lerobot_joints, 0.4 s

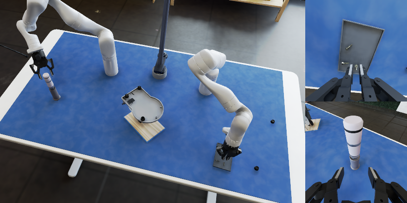R joints -64 44 27 101 -54 86 -21, 313 -647 147, 59 49 -64, 64 -77 0, 58. L joints 15 51 56 105 -61 50 -119, 533 486 55, 14 2 -99, -15 99 0, 14. Camera 1166 220 1309, -57 -13 -81, -24 97 2
{"right_j1.pos": -64.5, "right_j2.pos": 44.5, "right_j3.pos": 26.5, "right_j4.pos": 101.3, "right_j5.pos": -53.6, "right_j6.pos": 86.3, "right_j7.pos": -21.2, "right_grip.pos": 68, "left_j1.pos": 14.8, "left_j2.pos": 50.7, "left_j3.pos": 55.6, "left_j4.pos": 104.8, "left_j5.pos": -60.6, "left_j6.pos": 50.3, "left_j7.pos": -118.6, "left_grip.pos": 16}

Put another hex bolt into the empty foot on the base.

{"right_j1.pos": -64.5, "right_j2.pos": 44.6, "right_j3.pos": 26.5, "right_j4.pos": 101.2, "right_j5.pos": -53.6, "right_j6.pos": 86.4, "right_j7.pos": -21.2, "right_grip.pos": 68, "left_j1.pos": 13.9, "left_j2.pos": 52.0, "left_j3.pos": 54.3, "left_j4.pos": 104.8, "left_j5.pos": -62.2, "left_j6.pos": 49.1, "left_j7.pos": -117.4, "left_grip.pos": 16}
